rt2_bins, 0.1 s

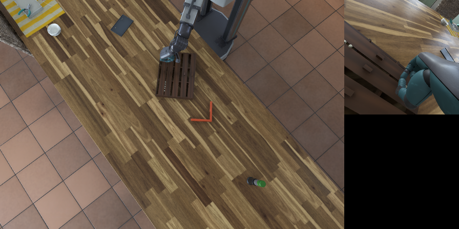R 567 242 54, -11 14 -98, 72 -67 -17, 0, tips 18 43 103, 20 54 103, 7 33 76, -8 30 69, -17 31 62. Base. Camera 926 781 1434, -11 -17 -98, -79 61 -2

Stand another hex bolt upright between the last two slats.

0 128 128 128 128 128 128 255 128 128 128 128 128 128 128 128 128 128 128 128 128 128 128 128 128 128
